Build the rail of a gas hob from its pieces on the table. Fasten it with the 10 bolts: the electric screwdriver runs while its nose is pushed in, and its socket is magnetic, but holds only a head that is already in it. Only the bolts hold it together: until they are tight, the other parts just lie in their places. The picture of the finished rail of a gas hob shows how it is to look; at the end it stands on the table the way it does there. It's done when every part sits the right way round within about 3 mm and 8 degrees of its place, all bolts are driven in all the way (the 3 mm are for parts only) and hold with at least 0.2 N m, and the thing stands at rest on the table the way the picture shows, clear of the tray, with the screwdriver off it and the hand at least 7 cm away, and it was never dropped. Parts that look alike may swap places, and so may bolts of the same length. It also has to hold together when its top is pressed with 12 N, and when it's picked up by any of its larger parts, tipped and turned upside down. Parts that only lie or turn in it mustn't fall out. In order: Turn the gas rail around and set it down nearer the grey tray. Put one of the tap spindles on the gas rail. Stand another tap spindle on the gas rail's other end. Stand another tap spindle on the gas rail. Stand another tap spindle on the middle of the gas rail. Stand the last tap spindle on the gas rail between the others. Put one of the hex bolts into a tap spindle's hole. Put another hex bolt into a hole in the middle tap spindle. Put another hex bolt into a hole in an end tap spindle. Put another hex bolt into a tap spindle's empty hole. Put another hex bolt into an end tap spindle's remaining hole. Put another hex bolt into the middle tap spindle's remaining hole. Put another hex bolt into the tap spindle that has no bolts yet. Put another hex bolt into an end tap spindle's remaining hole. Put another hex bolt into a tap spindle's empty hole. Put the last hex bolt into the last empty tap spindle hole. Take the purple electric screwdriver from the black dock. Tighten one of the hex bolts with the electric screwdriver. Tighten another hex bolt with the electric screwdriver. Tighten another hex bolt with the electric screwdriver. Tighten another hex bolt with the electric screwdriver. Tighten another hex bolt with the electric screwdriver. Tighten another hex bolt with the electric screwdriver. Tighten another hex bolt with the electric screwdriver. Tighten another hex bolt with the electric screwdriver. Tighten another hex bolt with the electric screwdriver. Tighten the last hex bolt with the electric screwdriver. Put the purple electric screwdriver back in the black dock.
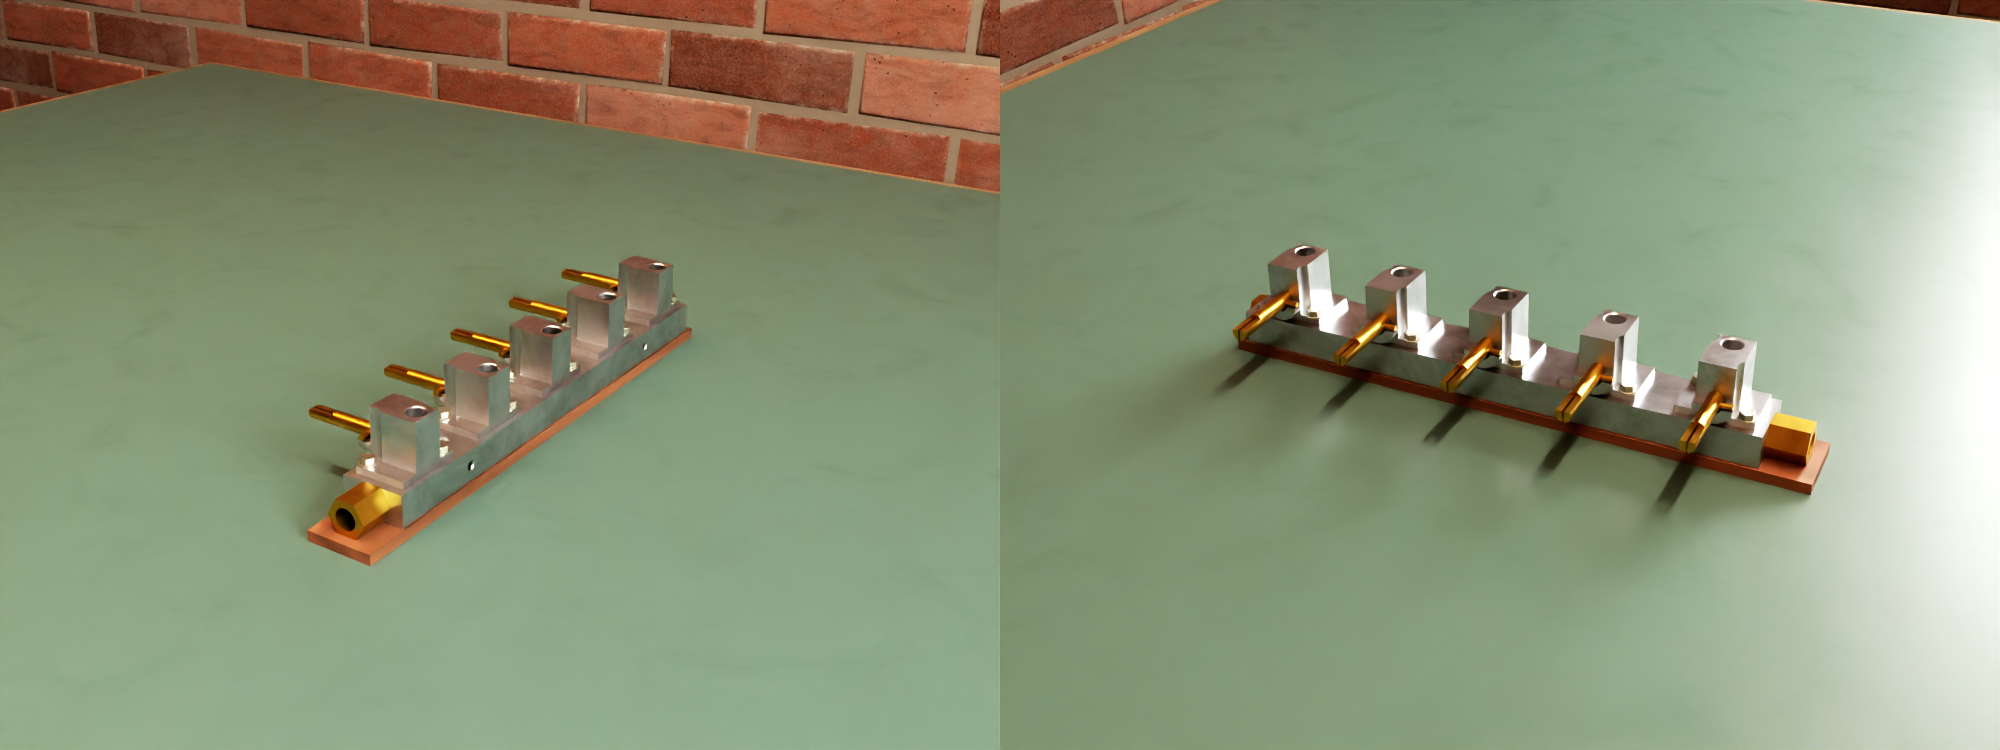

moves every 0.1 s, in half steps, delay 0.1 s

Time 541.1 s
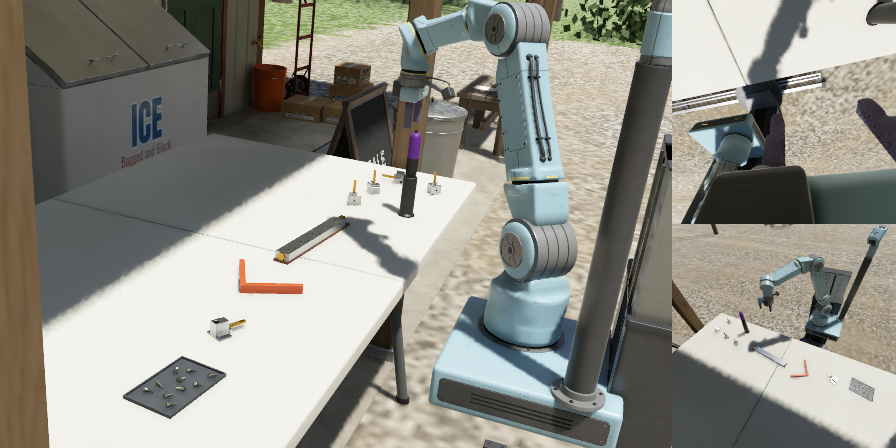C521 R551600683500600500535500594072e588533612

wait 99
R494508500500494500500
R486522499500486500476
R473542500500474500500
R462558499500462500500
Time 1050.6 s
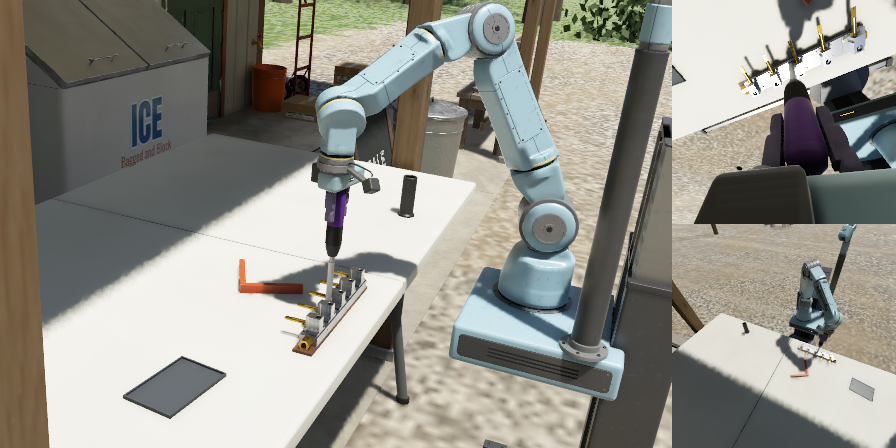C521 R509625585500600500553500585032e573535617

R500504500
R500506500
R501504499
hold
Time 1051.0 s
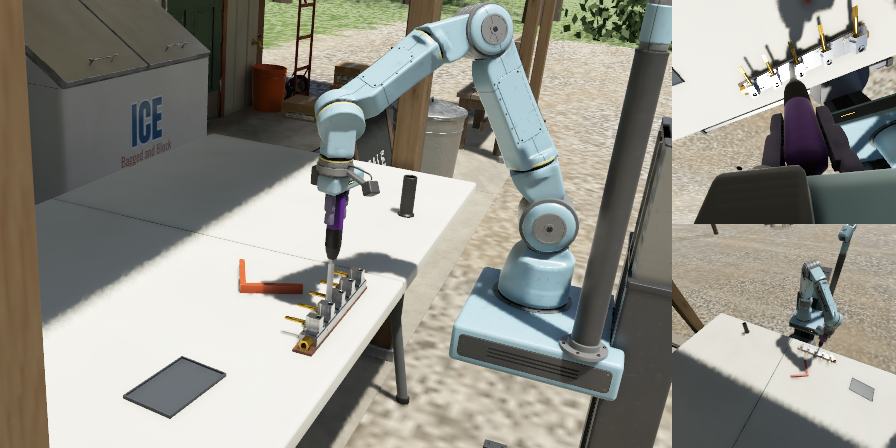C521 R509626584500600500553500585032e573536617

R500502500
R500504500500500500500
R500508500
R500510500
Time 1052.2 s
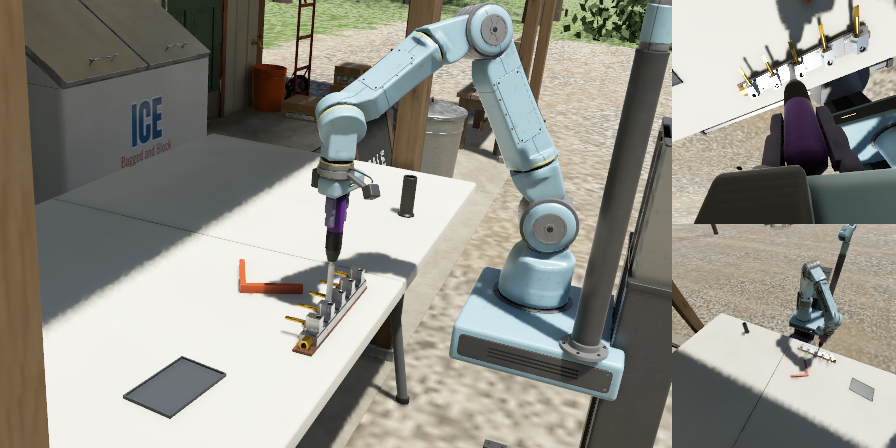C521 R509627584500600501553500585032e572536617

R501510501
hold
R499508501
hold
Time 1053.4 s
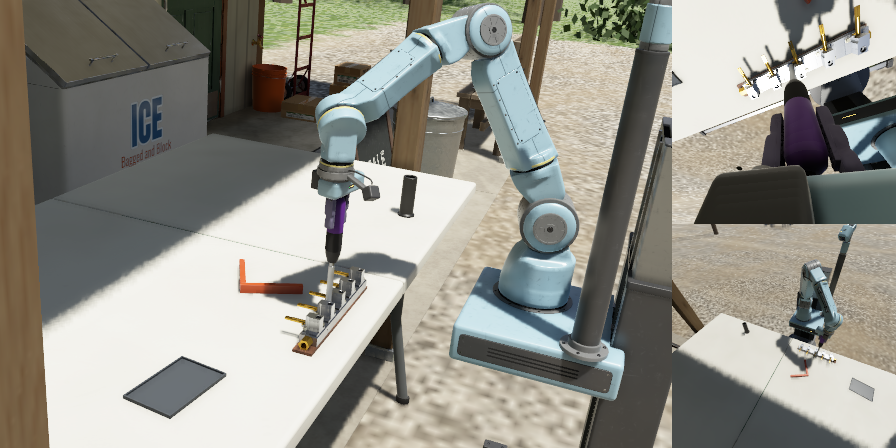C521 R509628584499600501553500585032e572536617

hold
R499510501
hold
R500510500
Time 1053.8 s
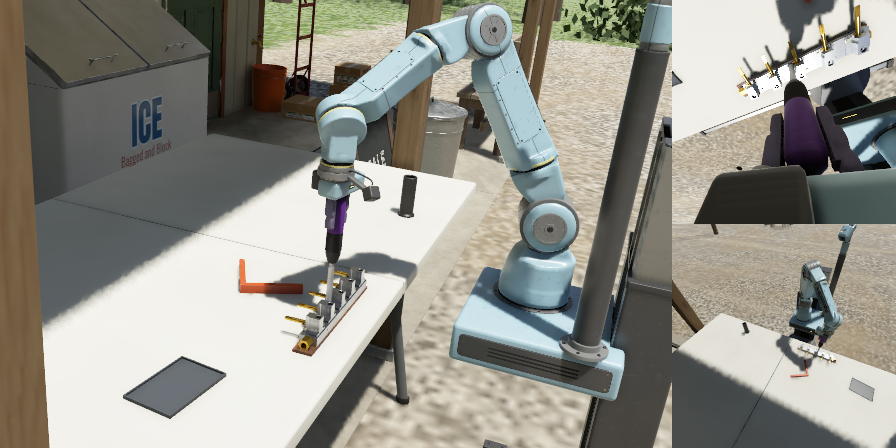C521 R509628584499600501553500585032e572536617

R500510500
hold
hold
hold
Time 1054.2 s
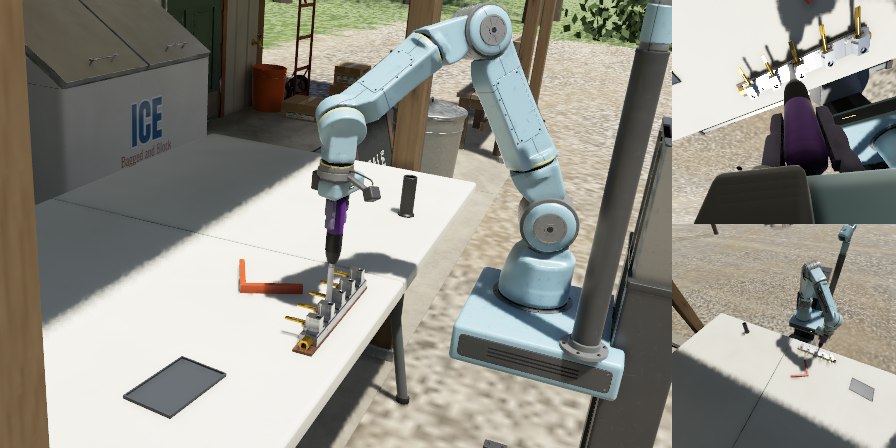C521 R509628584499600501552500585032e572536617

hold
hold
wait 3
R500504500
R500498500
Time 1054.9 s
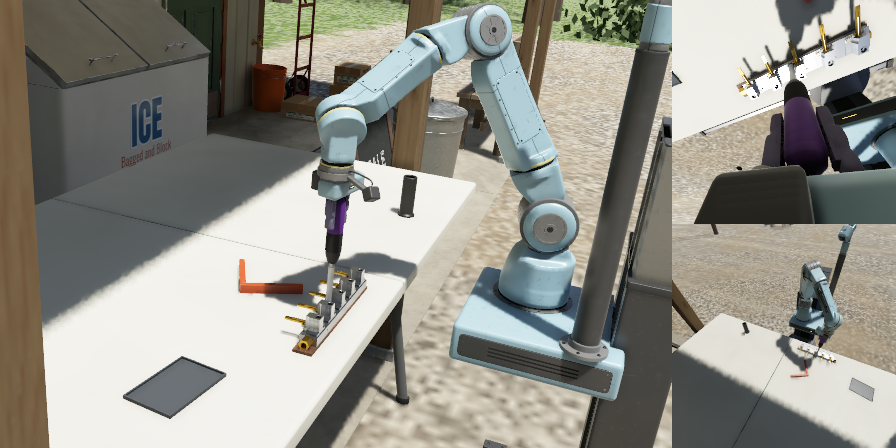C521 R509628584499600501553500585032e572536617

R500490500
R501486501
R500482497
R499474493
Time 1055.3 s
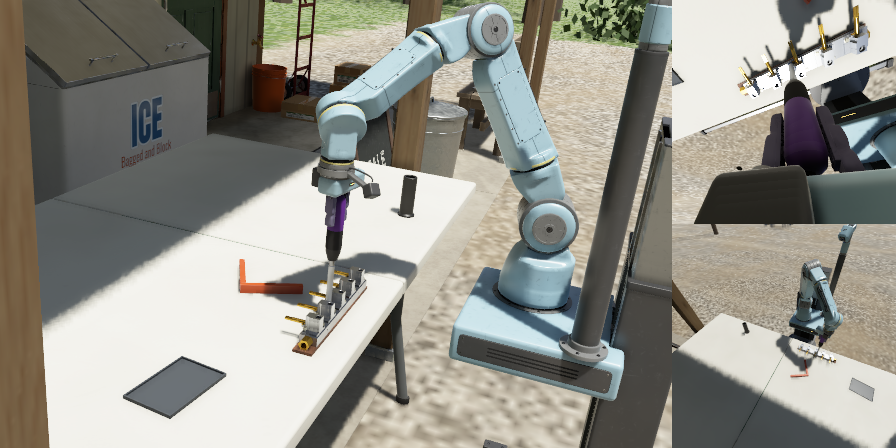C521 R509626584499600500553500585032e573536617

R502478482
R511482474
R514488471
R513496475
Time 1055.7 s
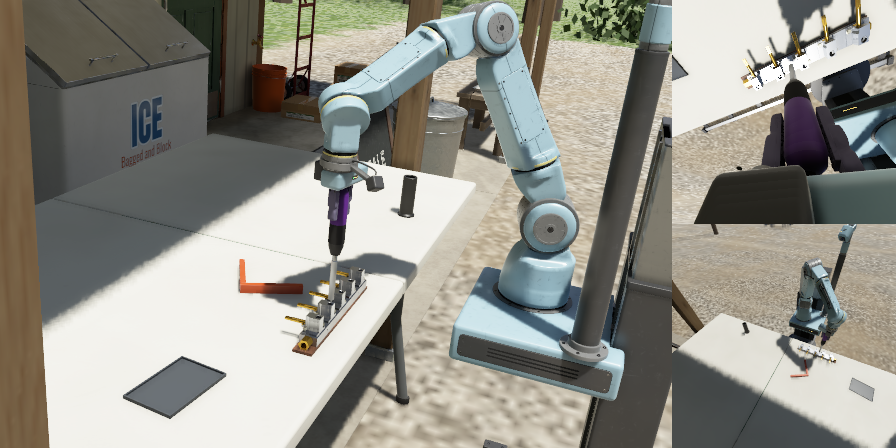C521 R511622580500600500553500585032e575535615

R508504482
R505508488
R500508492
R499506496
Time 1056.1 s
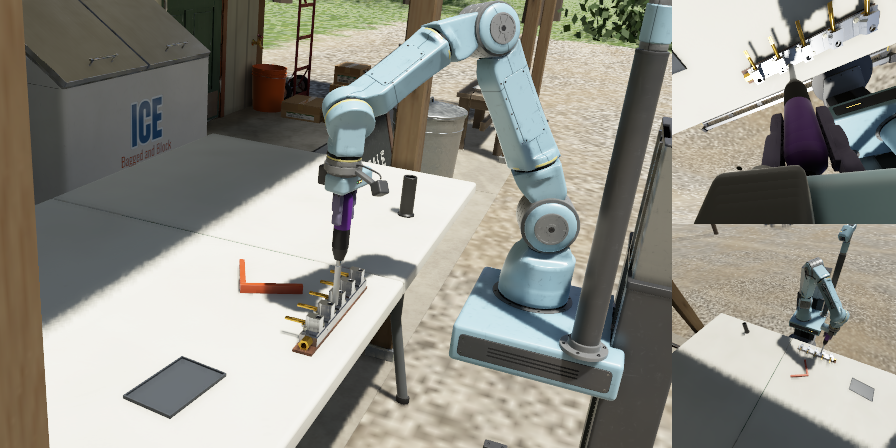C521 R512623576500600500553500585032e575534614

R499504499
hold
R500498500
hold
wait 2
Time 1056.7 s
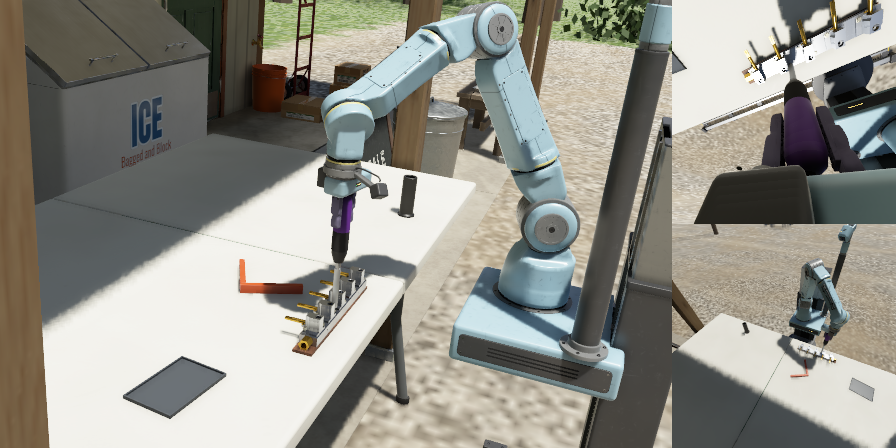C521 R512624576500600500553500585032e574535613

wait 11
R499502499
R497504497
R499506499
R501504499
R501504499
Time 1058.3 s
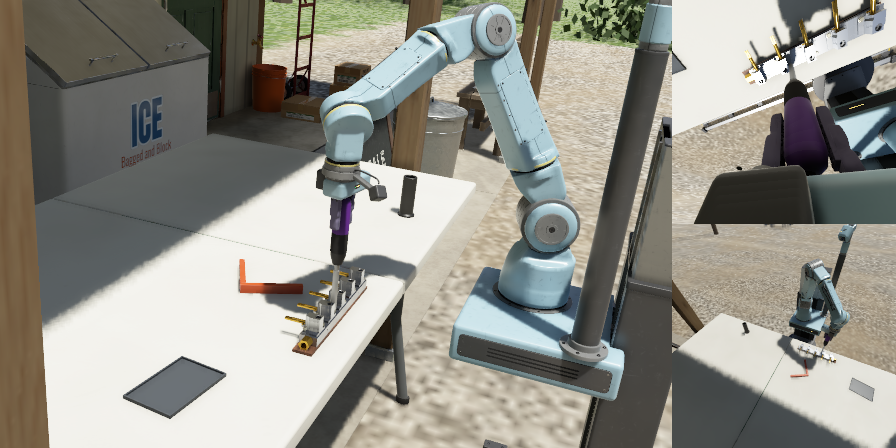C521 R512625575500600500553500585032e573535613

R500504500
R500506500
hold
R500506500
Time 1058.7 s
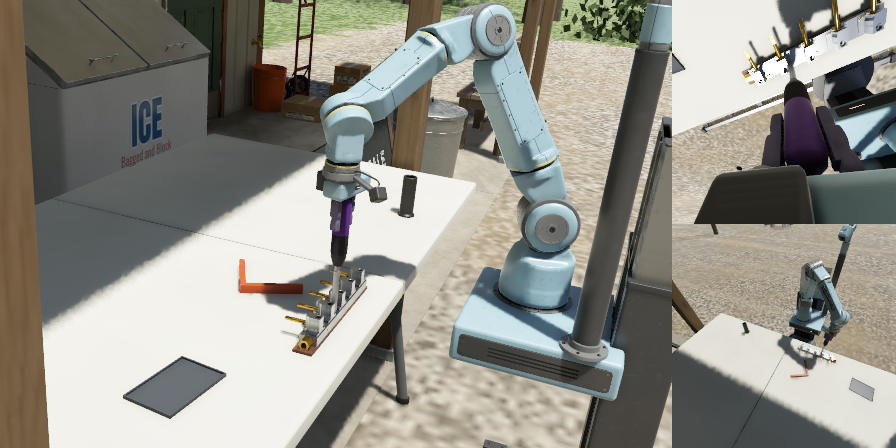C521 R512626575500600500553500585032e573535613

hold
R500508500
R500510500
R500512500501500501500
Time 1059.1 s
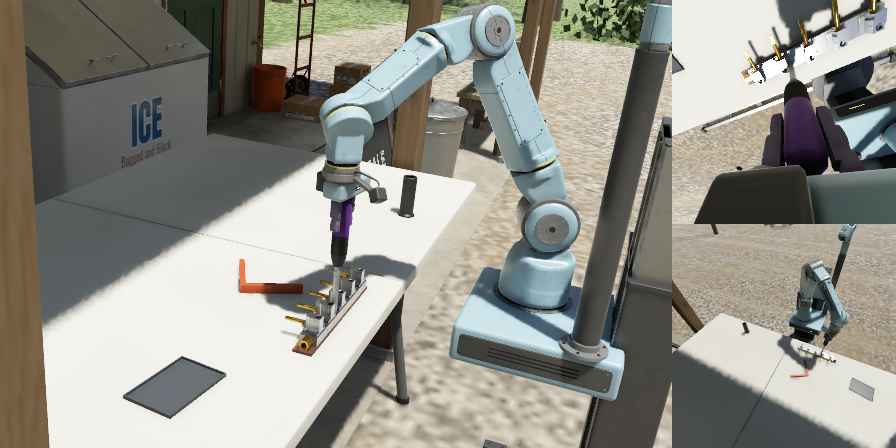C521 R512626575500600500553500585032e572536613

R500510500
hold
R500510503
hold
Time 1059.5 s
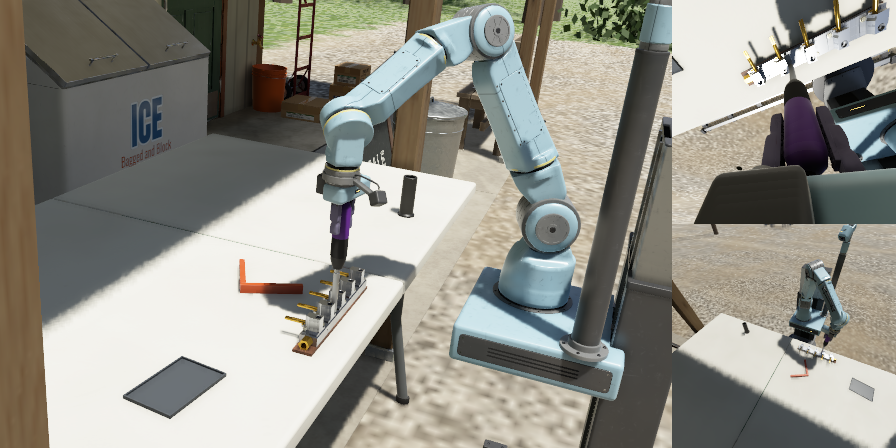C521 R512627575500600501553499585032e572536613

hold
R500510500
hold
hold
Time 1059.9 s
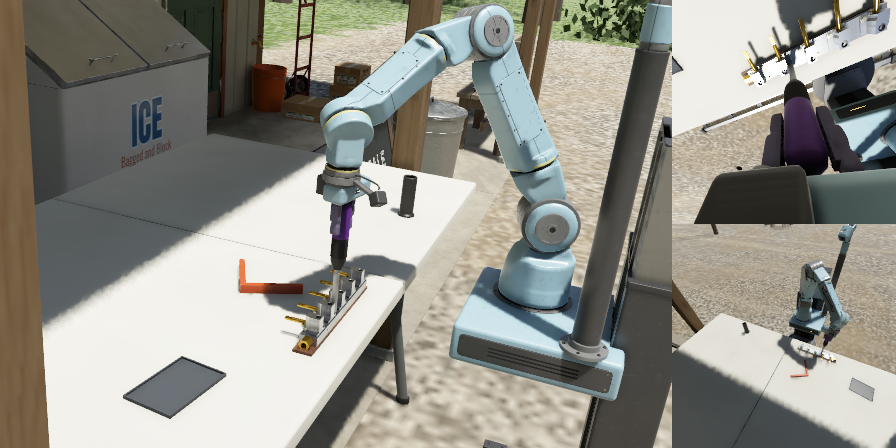C521 R512627575499600501553500585032e572536613

hold
hold
hold
R499510501
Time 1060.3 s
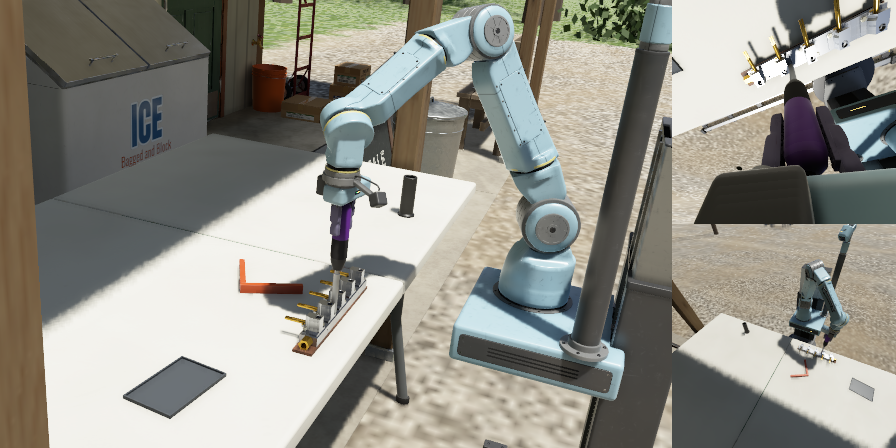C521 R512628575499600501553500585032e572536613

hold
hold
R501510501
hold
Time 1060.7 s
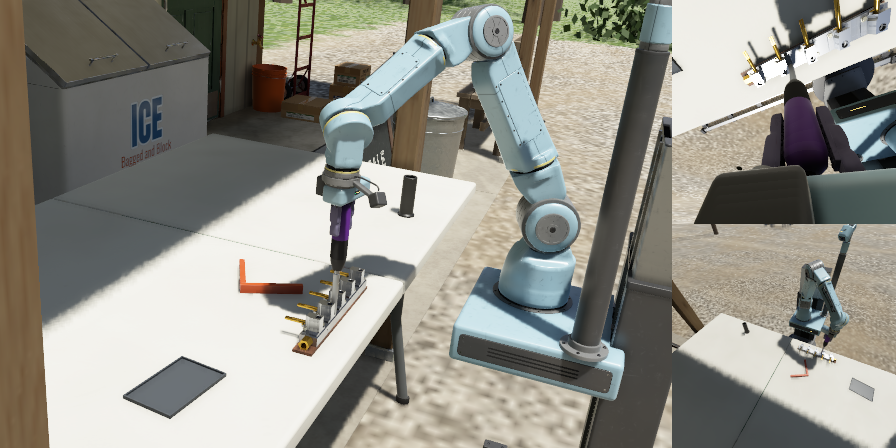C521 R512628575500600501553499585032e572536613

hold
R499510501
hold
hold
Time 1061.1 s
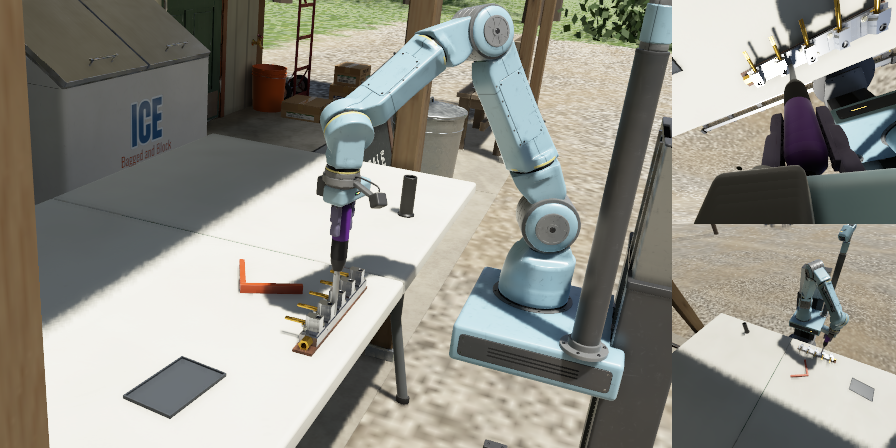C521 R512628575499600501553500585032e572536613

hold
R499510501
hold
hold
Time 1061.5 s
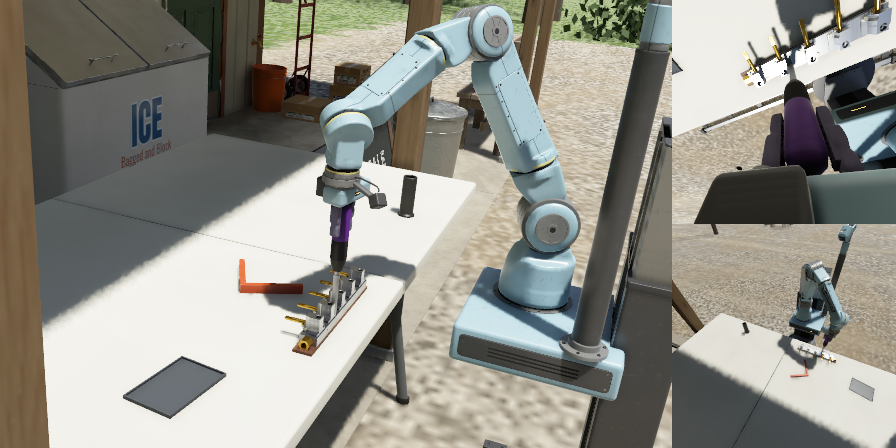C521 R512628575500600501553500585032e571536613

hold
hold
hold
hold
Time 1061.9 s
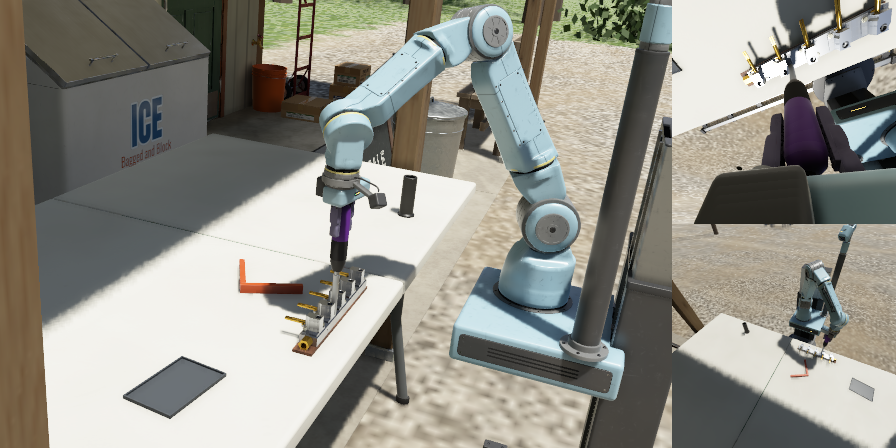C521 R512628575500600501553500585032e571536613

hold
hold
hold
hold
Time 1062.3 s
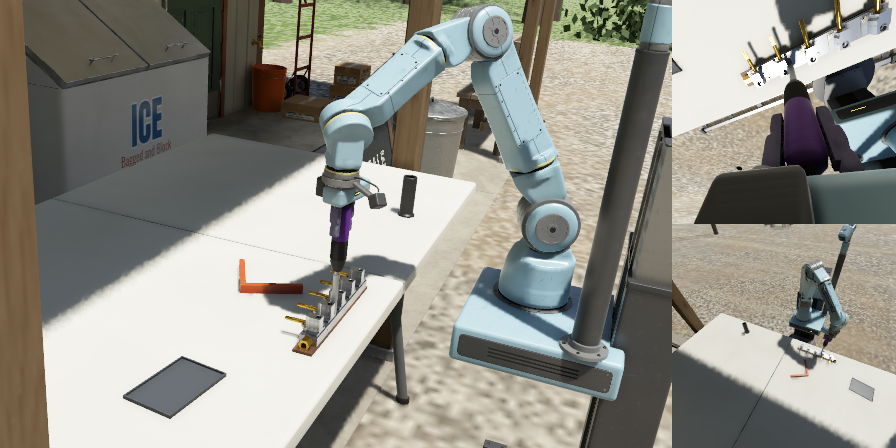C521 R512628575500600501553500585032e571536613

R500504500
R499498501
R499492501
R500486500
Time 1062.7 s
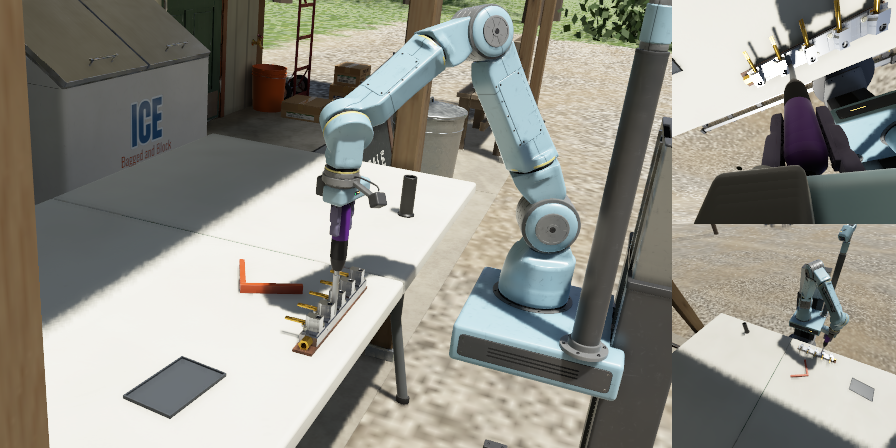C521 R512628575500600501553500585032e572536613

R503478503
R504470507
R502466509
R501458507
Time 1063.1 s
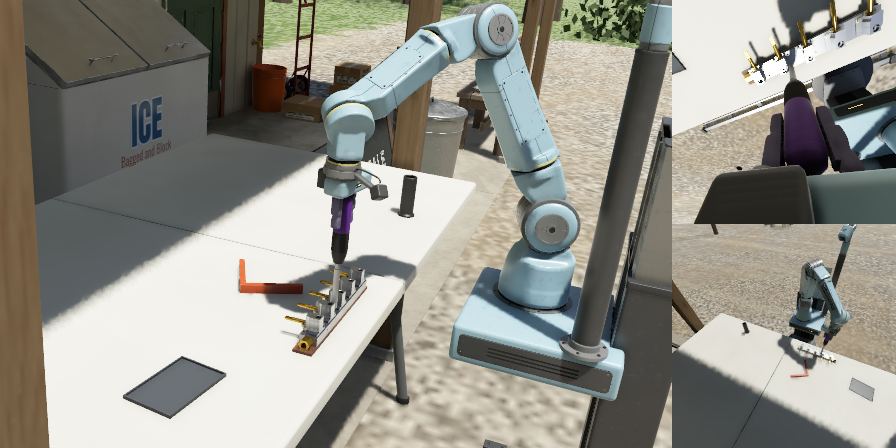C521 R512624576499600501553500585032e574535613

R488458492
R468468470
R455492459
R461512463e452528492
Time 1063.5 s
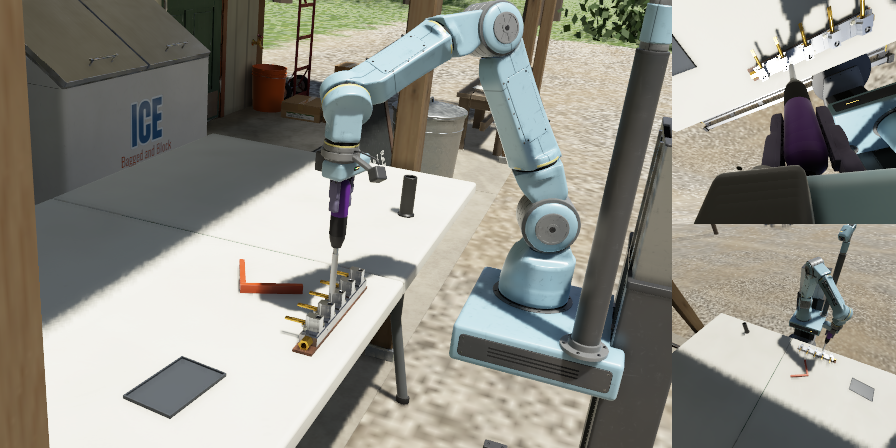C521 R509616574499600501553500585032e574535612

R476524479
R490528495
R501524501
R504518504
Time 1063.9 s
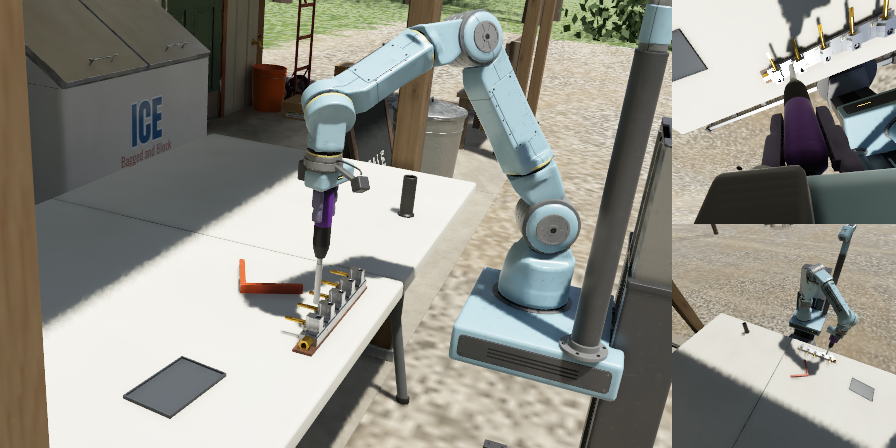C521 R503620569499600501553500585032e567539611

R501514504
R501510504
R500506503
hold
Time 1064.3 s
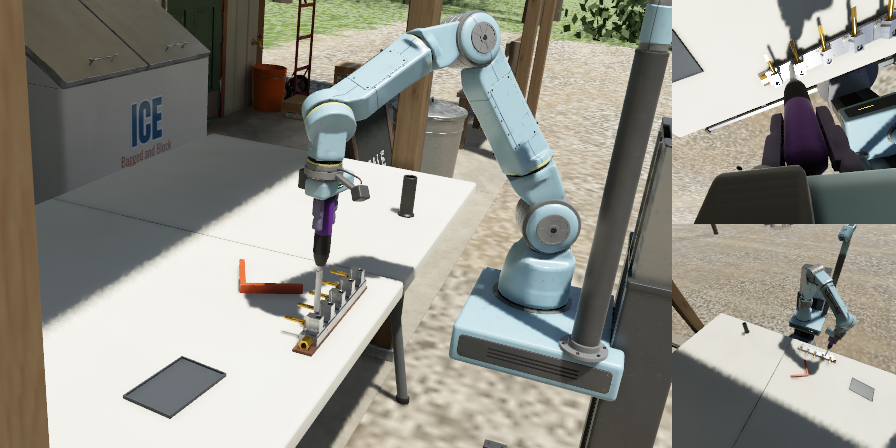C521 R504624570499600501553500585032e566540611

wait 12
R503500500
R504504502
R503506503
R500506503
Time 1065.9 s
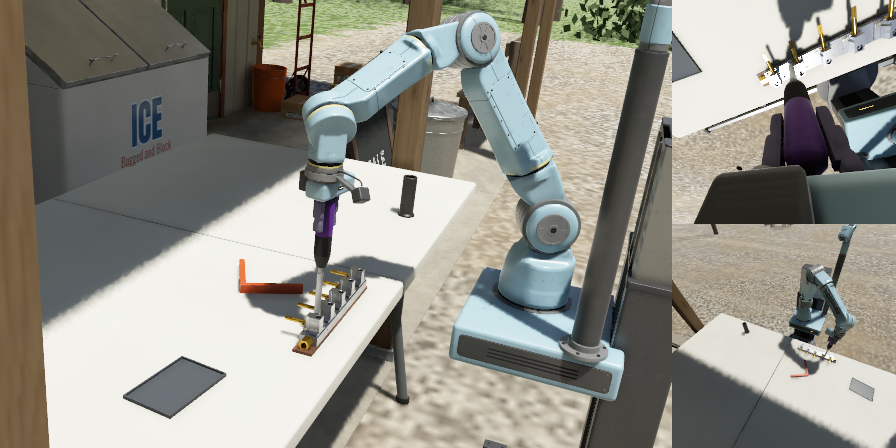C521 R504625570499600501553500585032e566540611

R500504500
R500506500
R500506500499500499500
R500506500
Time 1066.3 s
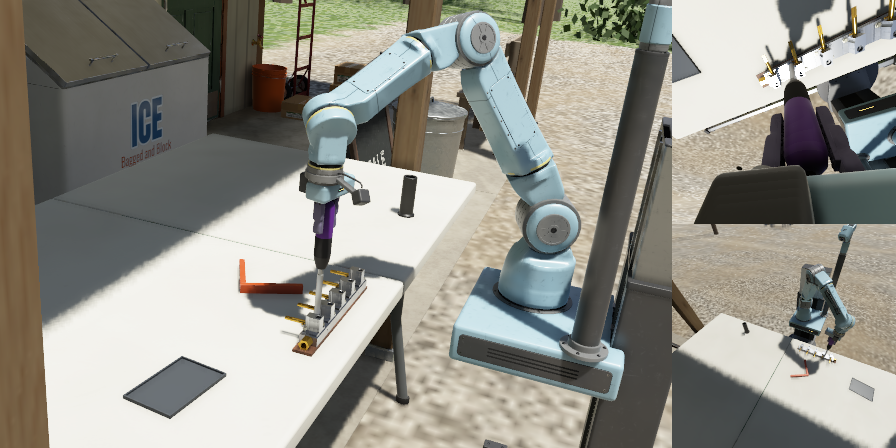C521 R504626570499600501553500585032e565540611

R501506499
R501508499
R500510500
R500510500
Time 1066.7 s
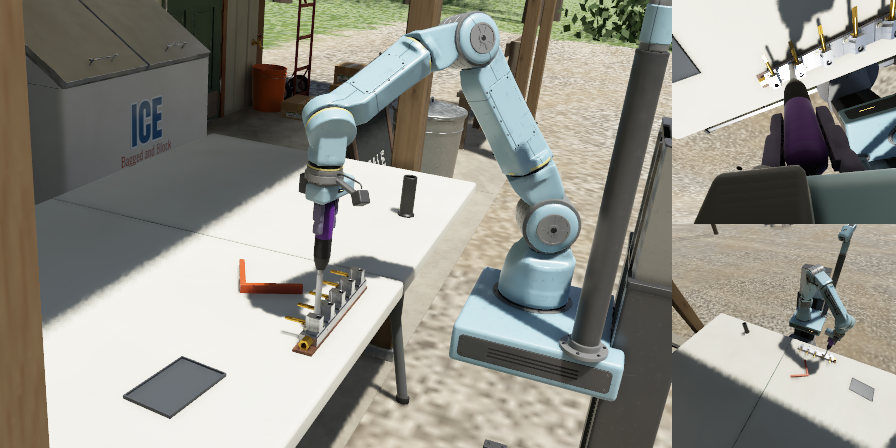C521 R504626570500600501553500585032e565540611

R500508500
R500510500
R500510500
R501510501
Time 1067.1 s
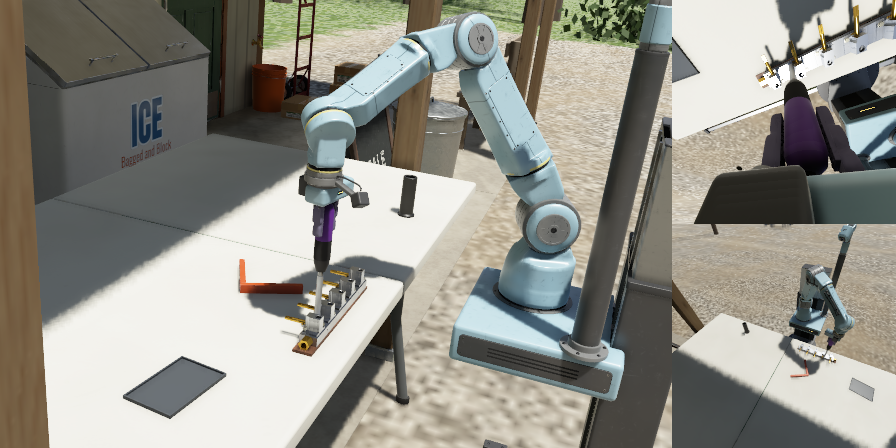C521 R504627570500600501553500585032e565540611

hold
R500510500
hold
hold
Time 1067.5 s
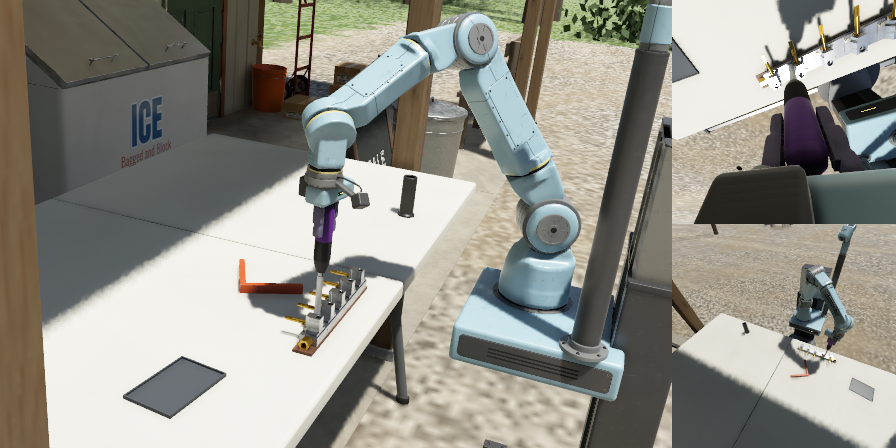C521 R504627570500600500553500585032e565540611

hold
R500510500
hold
hold
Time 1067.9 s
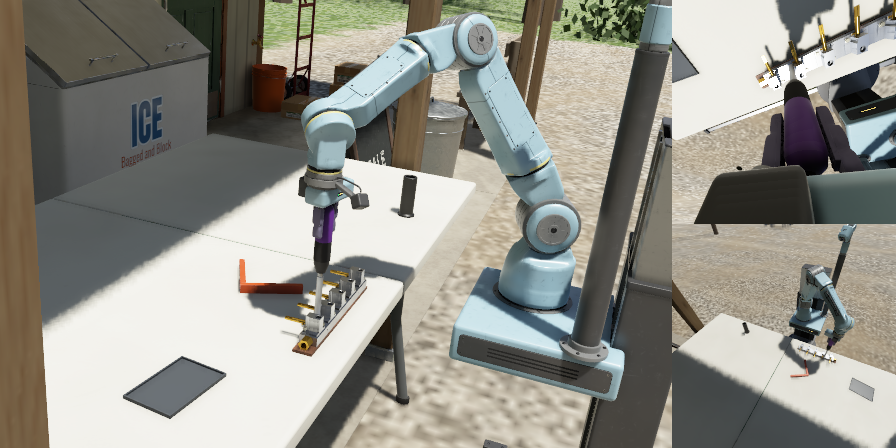C521 R504627570500600500553500585032e565541611

R501510499
hold
hold
R501510501
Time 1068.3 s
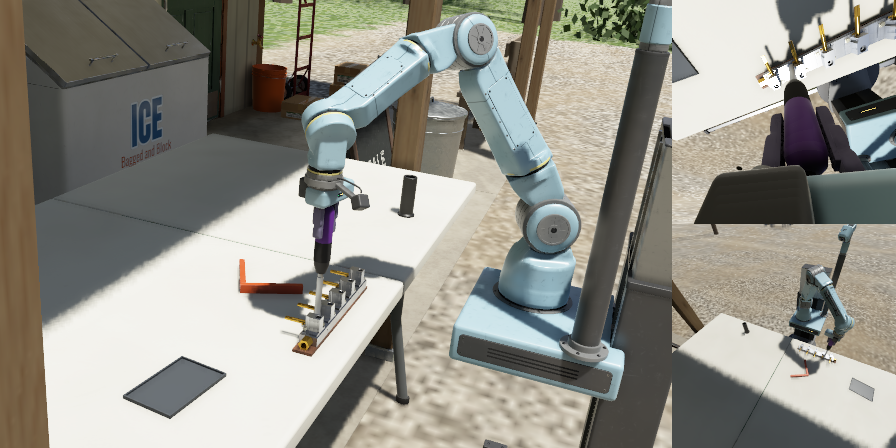C521 R504628570499600501553500585032e565540611

hold
hold
hold
hold
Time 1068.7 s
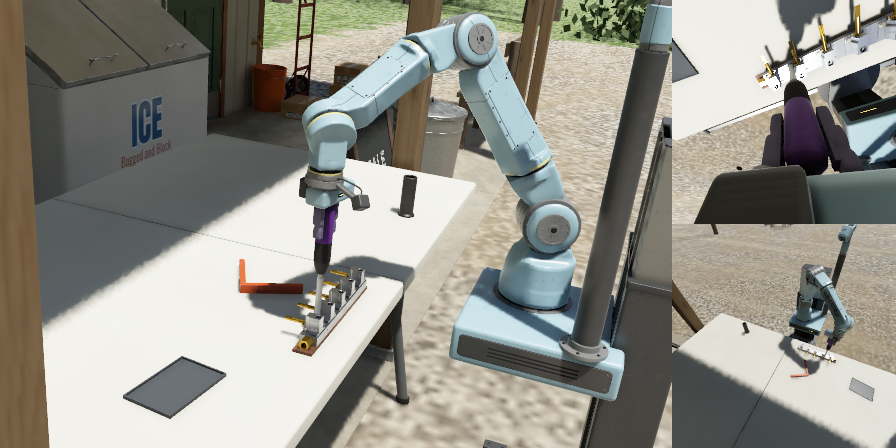C521 R504628570499600501553500585032e565540611

hold
hold
R500510500
hold
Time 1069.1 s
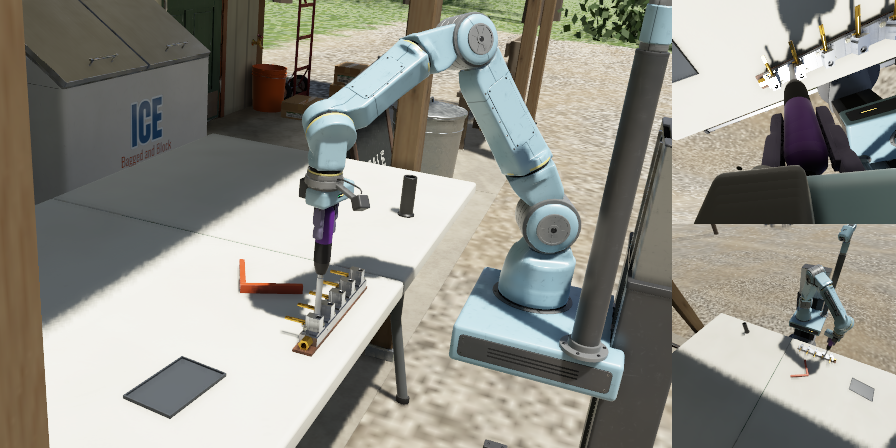C521 R504628570499600500553500585032e565540611

R500510500
hold
hold
hold
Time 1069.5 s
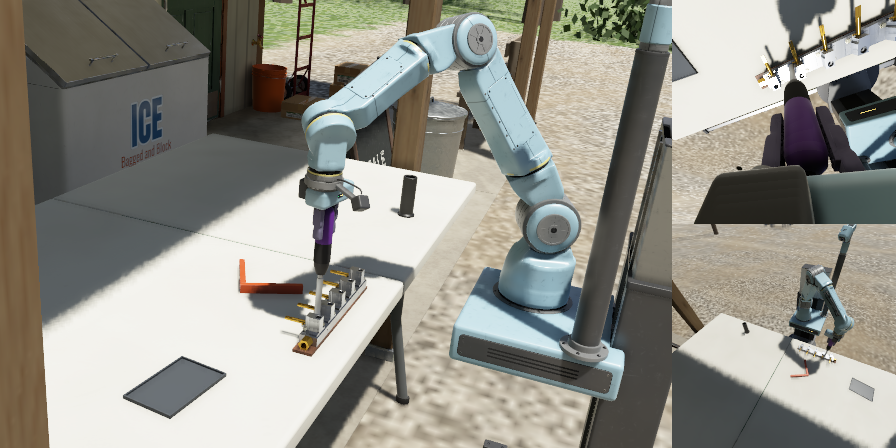C521 R504628570499600501553500585032e564541611

hold
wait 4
R501506501
R501500501
R503494500
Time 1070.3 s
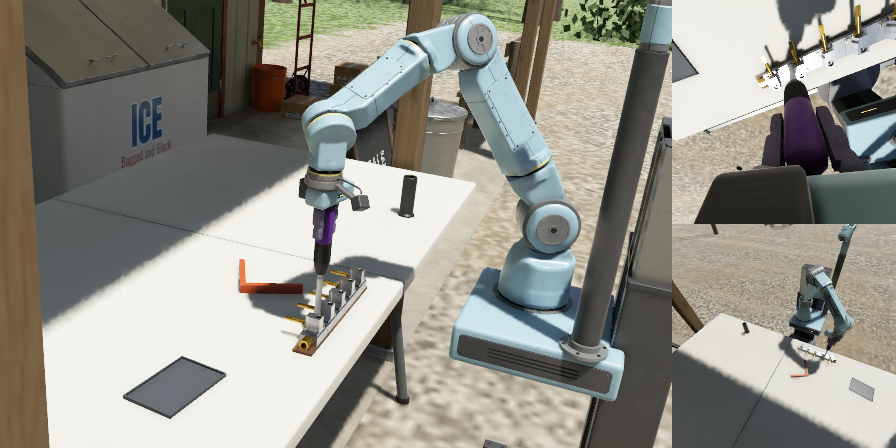C521 R504628570499600500553500585032e564541611

R501488499
R500484497
R499474493
R502474485
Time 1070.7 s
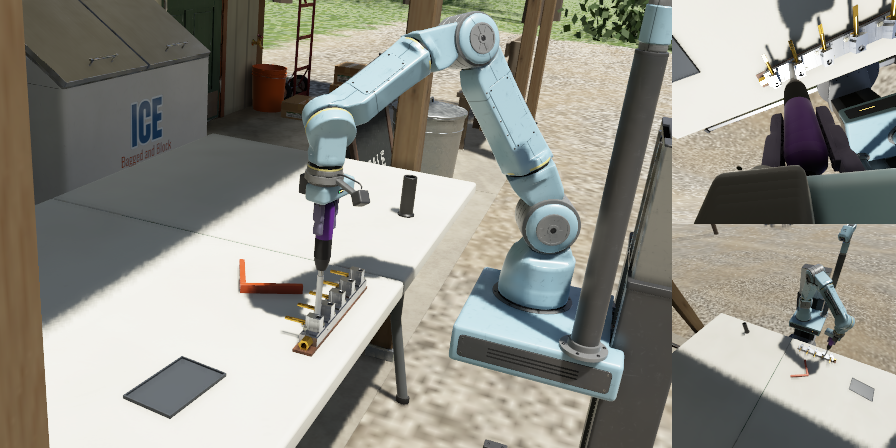C521 R504625570500600500553500585032e566540611

R508478476
R513484472
R513496475
R510504481
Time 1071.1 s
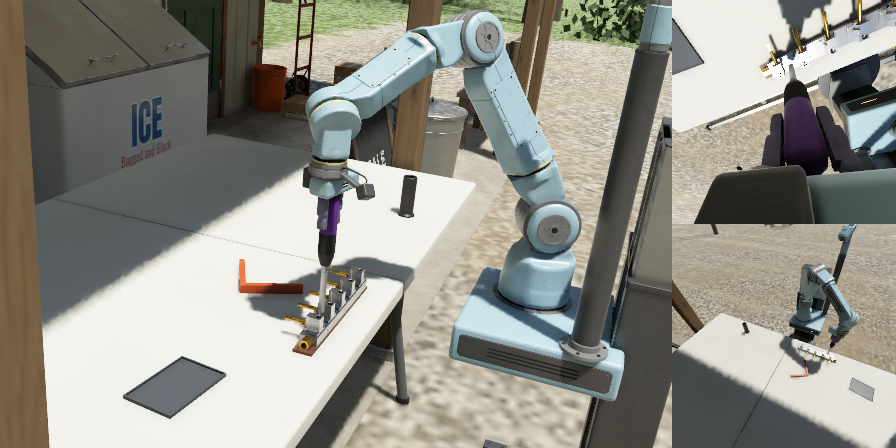C521 R506621565500600500553500585032e567539609

R506508486501500501500
R502508490
R499508493
R499506496
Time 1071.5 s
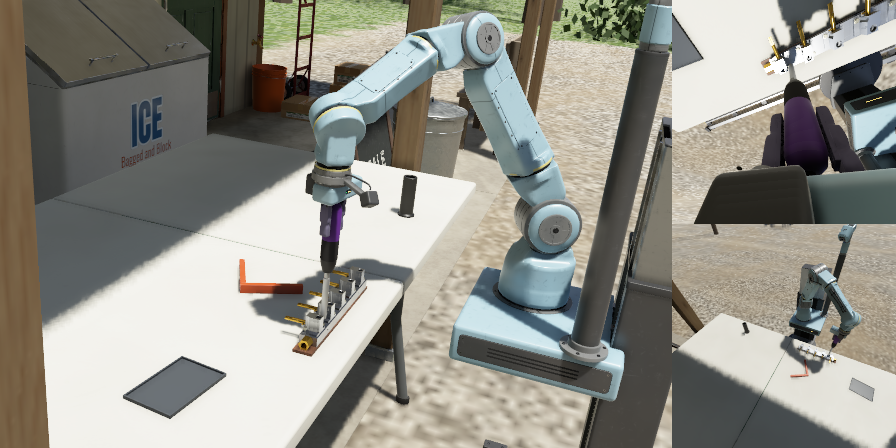C521 R507624562499600501553500585032e566540607

hold
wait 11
R500500500
R499502499
R499504499499500499500
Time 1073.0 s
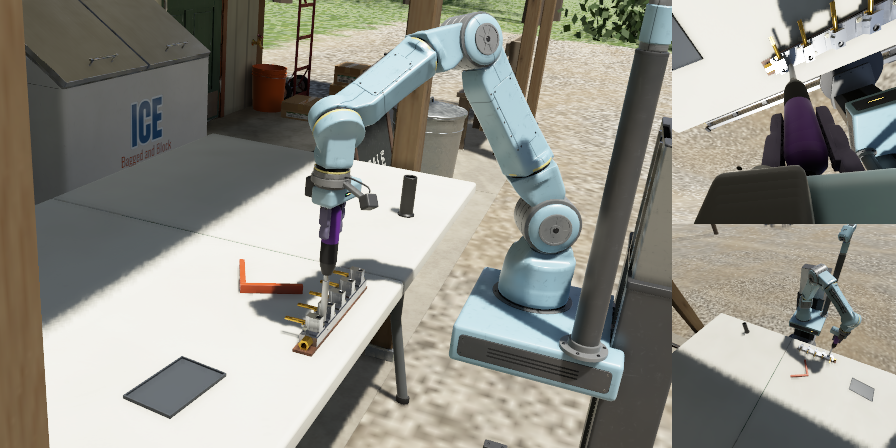C521 R507624562499600501553500585032e566540607

R497506500
R499506501
R500504500
R501506499
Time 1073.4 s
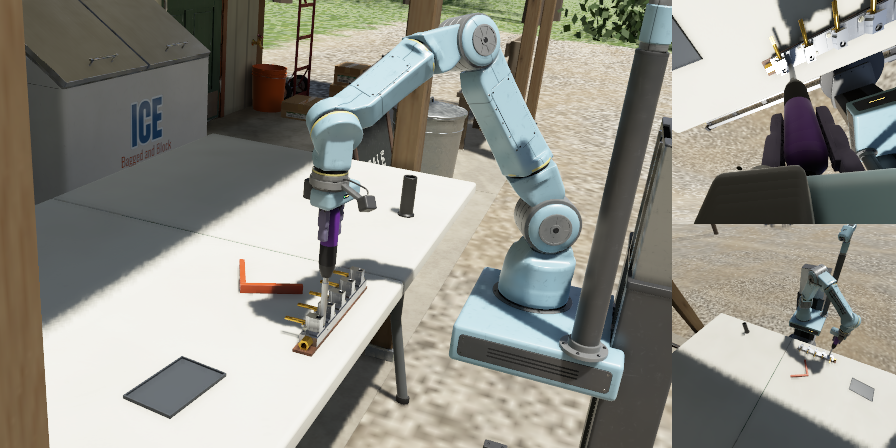C521 R506625562500600500553500585032e565540607

hold
R500506500
R500506500
R500508500
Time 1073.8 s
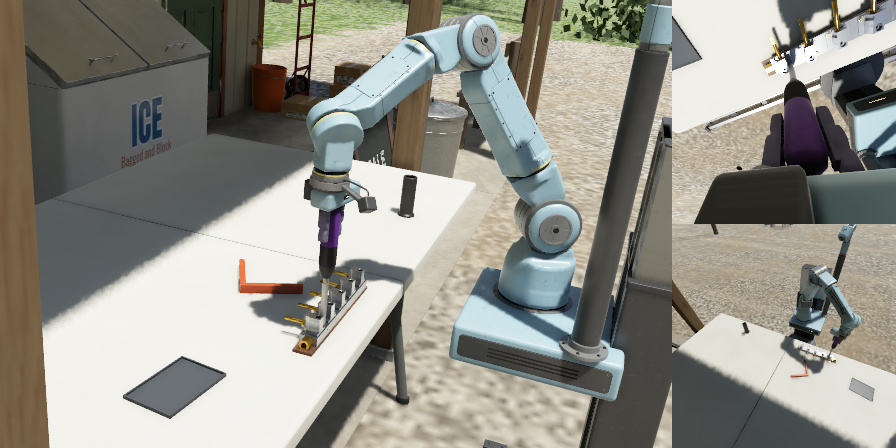C521 R507626561500600500553500585032e565540607

R501512499500500500500
R500512500
R500512500
R500512500
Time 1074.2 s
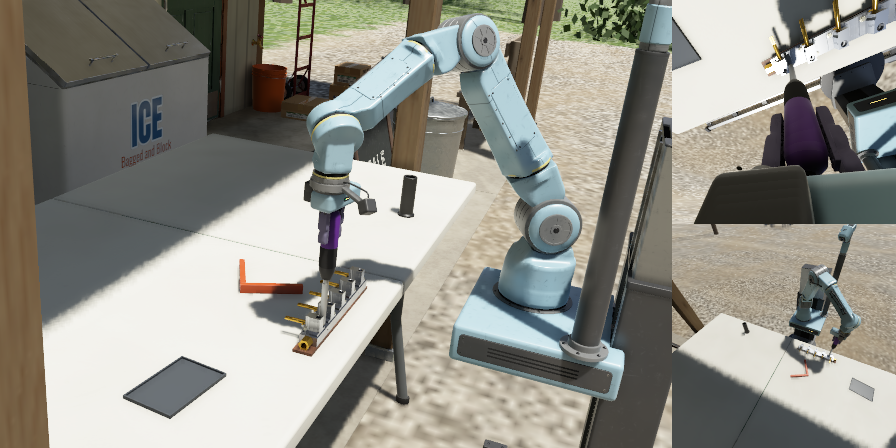C521 R507626561499600501553500585032e565541607

R500512500
hold
R500512503
R501514501
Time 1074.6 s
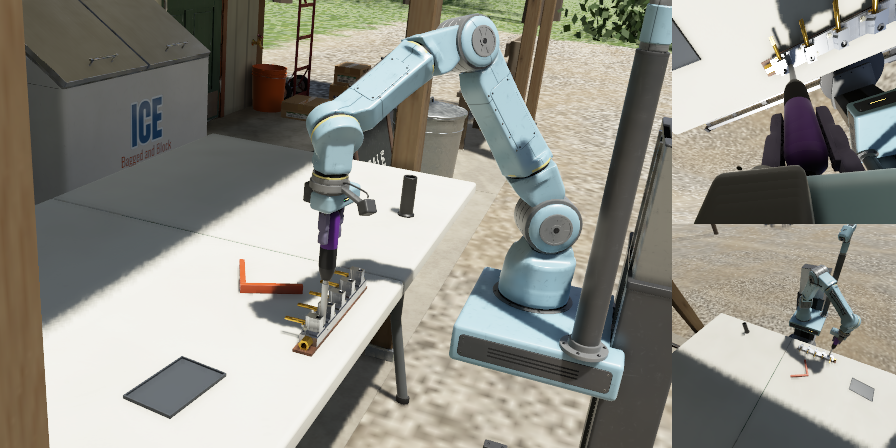C521 R507627561500600501553500585032e564541607

R500514500
hold
R500514500
R501514501
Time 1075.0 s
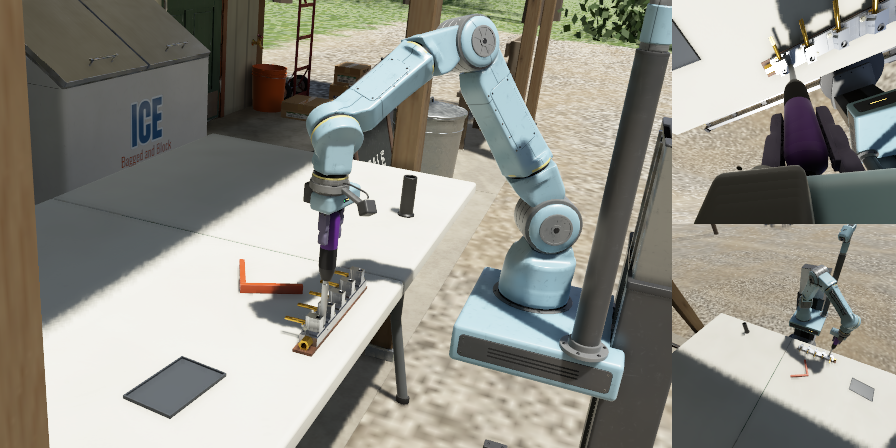C521 R507627561500600501553500585032e564541607

hold
hold
R500514500
hold
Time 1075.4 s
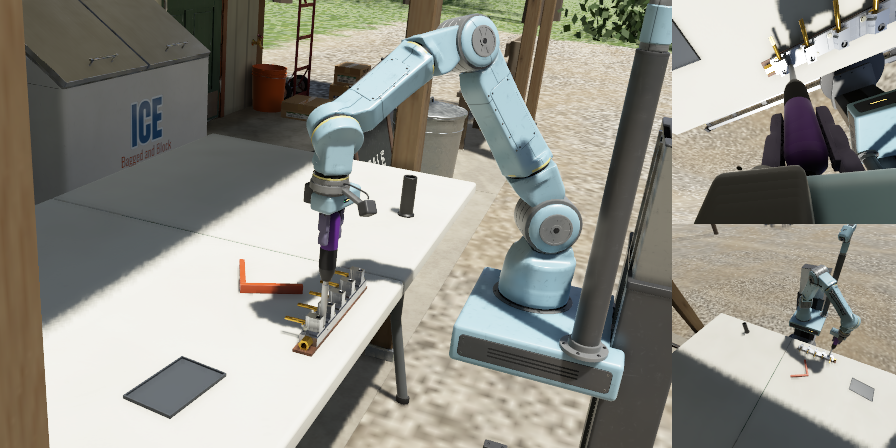C521 R507627561499600501553500585032e564541607

R500514500
hold
R501514501
hold
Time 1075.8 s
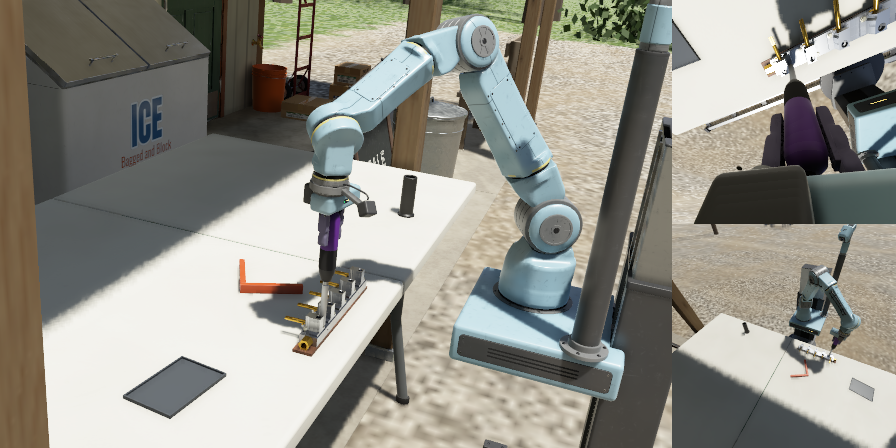C521 R507627561499600501553500585032e564541607

hold
hold
hold
R501514501
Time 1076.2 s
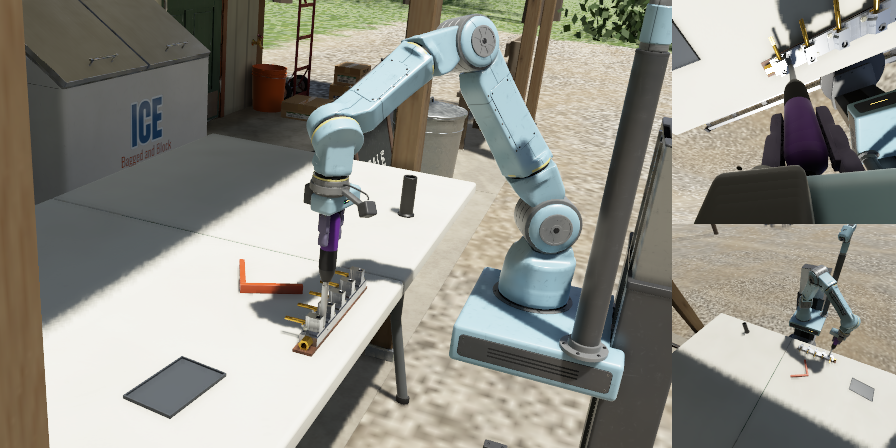C521 R507627561499600501553500585032e564541607

hold
hold
hold
hold
